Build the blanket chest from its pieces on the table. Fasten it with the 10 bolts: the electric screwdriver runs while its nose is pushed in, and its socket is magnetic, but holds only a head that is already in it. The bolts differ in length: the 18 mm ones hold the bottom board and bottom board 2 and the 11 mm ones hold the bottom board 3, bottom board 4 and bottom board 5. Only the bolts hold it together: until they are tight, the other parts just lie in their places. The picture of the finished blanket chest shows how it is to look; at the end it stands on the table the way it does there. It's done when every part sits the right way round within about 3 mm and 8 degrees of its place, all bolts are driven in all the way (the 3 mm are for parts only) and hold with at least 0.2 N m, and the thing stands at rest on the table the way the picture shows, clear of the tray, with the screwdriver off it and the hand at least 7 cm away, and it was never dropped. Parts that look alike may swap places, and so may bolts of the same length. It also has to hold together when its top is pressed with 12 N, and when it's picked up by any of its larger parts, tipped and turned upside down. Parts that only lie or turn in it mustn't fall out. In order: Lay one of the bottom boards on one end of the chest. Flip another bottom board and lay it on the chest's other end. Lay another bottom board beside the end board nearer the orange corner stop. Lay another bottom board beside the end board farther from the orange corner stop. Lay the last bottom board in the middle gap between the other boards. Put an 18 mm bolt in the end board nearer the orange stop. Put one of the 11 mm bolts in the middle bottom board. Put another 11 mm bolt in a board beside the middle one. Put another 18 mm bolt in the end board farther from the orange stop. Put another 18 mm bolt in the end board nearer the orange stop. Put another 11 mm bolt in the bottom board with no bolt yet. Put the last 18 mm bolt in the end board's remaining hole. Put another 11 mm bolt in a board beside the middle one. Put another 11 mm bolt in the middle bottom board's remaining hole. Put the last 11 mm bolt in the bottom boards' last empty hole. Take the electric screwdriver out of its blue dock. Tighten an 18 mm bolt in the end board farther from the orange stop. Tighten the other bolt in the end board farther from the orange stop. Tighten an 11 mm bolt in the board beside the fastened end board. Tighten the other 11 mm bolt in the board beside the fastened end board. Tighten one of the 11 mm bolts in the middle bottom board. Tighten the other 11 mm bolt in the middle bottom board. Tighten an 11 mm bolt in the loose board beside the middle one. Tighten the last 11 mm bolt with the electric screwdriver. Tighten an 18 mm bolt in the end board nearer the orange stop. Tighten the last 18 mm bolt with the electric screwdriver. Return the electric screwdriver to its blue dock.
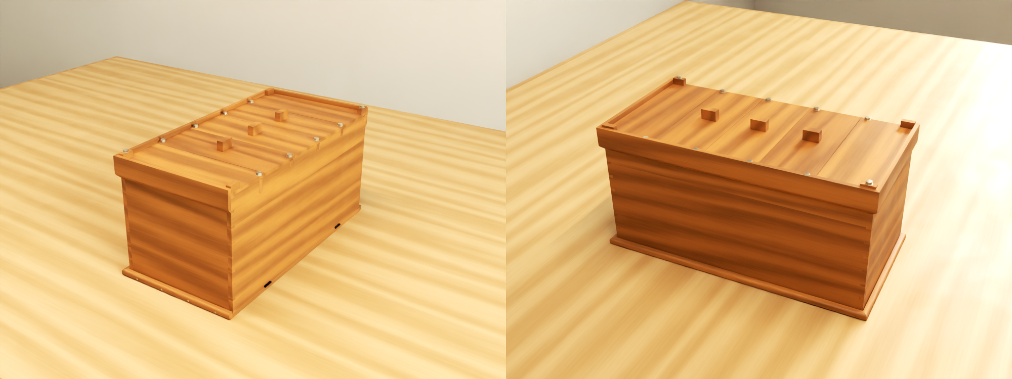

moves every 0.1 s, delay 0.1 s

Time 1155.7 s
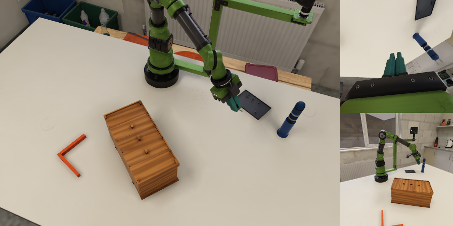C555 R559698395549585480573472562006e488621465

R457498478513526484500
R456498480514525484500e482502500
R455498482514524483500
R454498485515524482500
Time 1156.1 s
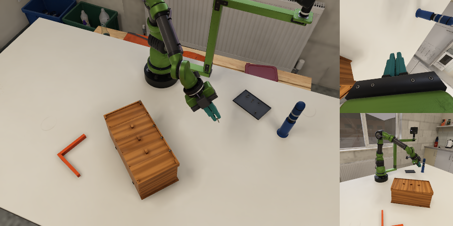C555 R540697385560576474580445523006e481621466

R453499488516523482500
R452499490517522482500
R452498493517521482500
R451498496518520481500
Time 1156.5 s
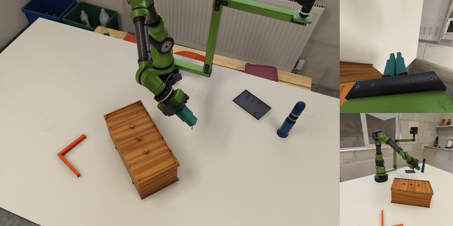C555 R519696379569565468562424480006e473623466

R451498498518519480500
R452498500519518480500
R452498503520517480500
R452499506520516480500
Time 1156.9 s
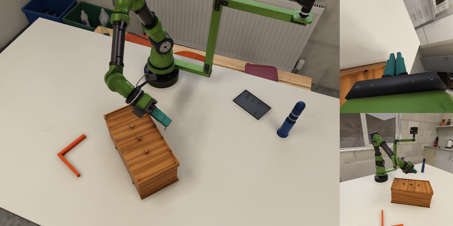C555 R497695378577553463527422444006e463626465

R452498508520514479500
R453498510521513479500
R454499514522513479500e474514505
R455500516522512478500
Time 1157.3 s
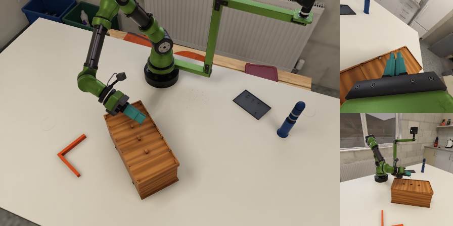C555 R478694380582541460494438422006e453631465

R458505518521510478500
R462510518521509479500e479516498
R469515516518507482500e484515494
R478518512514505486500
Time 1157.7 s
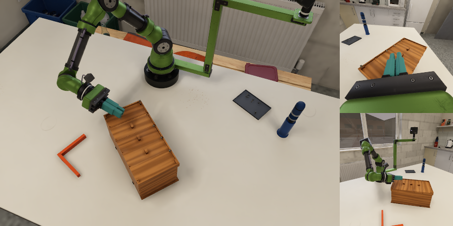C555 R457696389586526457461479410006e442637467

R487516508509503491500
R494512504505501495500
R498507501
hold
